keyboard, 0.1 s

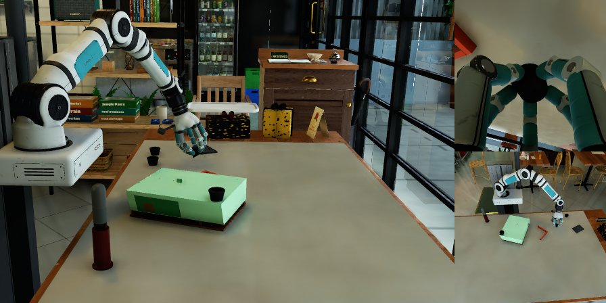R -112 499 1825, 37 93 -3, 49 -16 86, 34, tips 0 -25 146, 24 -9 146, 15 20 145, -14 19 146, -24 -8 146. Base. Camera 573, 0 27 96, 100 -2 0

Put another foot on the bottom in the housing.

> d4 r1 s1 k4 q6 l4 x15
